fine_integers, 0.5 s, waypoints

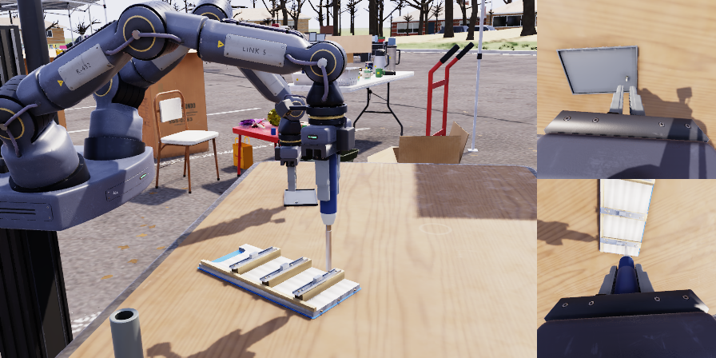R 679 -225 960, 2 -1 -100, 32 95 0, 30. L 522 283 814, 0 0 -100, 4 -100 0, 10. Base. Camera 775 -1106 1231, -22 94 -27, 98 22 -4
67947,-22496,95996,4994,30843,-54,3050,52175,28329,81417,-31385,-690,15,961,0,0,0

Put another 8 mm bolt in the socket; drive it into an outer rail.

67609,-22500,95855,4996,30840,-54,7,52167,28323,81427,-31384,-691,15,981,7,-8,-2
